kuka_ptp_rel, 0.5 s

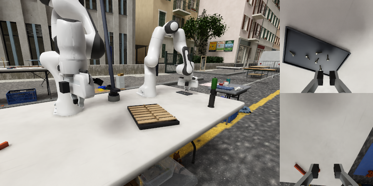R joints -37 -9 32 151 7 36 69, 482 -402 190, 0 0 -100, 99 17 0, 30. L joints -57 15 -4 154 8 12 40, 246 715 48, 0 -1 -100, 94 33 0, 12. Camera 1008 -523 355, -76 61 -25, 62 78 2

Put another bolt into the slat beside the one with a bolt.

L: PTP_REL {A1 0.09, A2 0.73, A3 -0.10, A4 -0.09, A5 0.11, A6 -0.84, A7 0.00}
